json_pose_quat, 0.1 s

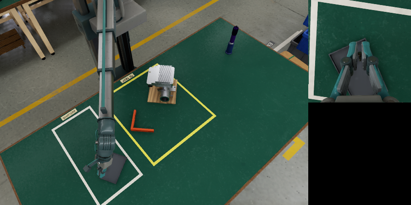R 835 -599 61, 8 -42 -90, -98 -19 0, 7. Base. Camera 1283 -552 1185, -45 31 -84, 62 78 -5
{"arm": {"position": [0.835, -0.599, 0.061], "rotation": [0.139, 0.752, -0.622, 0.170], "gripper": 0.007}, "base": [0.000, 0.000, 0.000]}

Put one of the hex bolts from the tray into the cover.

{"arm": {"position": [0.835, -0.599, 0.064], "rotation": [0.139, 0.752, -0.621, 0.170], "gripper": 0.000}}
